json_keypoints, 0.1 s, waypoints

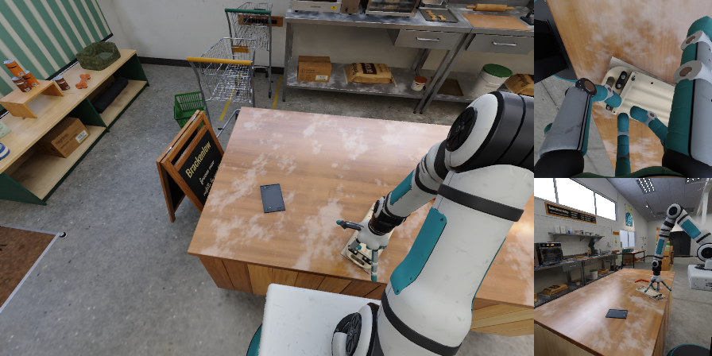R 402 -100 72, -1 -1 -100, 48 -88 0, 20, tips 0 -17 133, 111 -36 131, 11 15 133, -10 15 132, -112 -36 130. Base. Camera 17 197 900, 61 9 -78, 15 -99 0
{"arm": {"points": [402.4, -99.4, 191.8, 392.2, -82.8, 71.7, 411.1, -117.6, 71.9], "thumb": [0.0, -17.1, 132.9], "index": [111.1, -35.9, 130.9], "middle": [11.0, 14.8, 132.6], "ring": [-10.3, 14.6, 132.4], "little": [-111.8, -36.4, 130.2]}, "base": [0.0, 0.0, 0.000]}

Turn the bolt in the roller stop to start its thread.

{"arm": {"points": [407.3, -93.4, 186.6, 392.2, -86.7, 66.8, 417.5, -104.2, 66.6], "thumb": [0.0, -9.8, 127.9], "index": [110.6, -35.9, 131.4], "middle": [7.0, 9.8, 128.6], "ring": [-6.9, 9.6, 128.4], "little": [-110.3, -35.9, 130.7]}, "base": [0.0, 0.6, 0.000]}
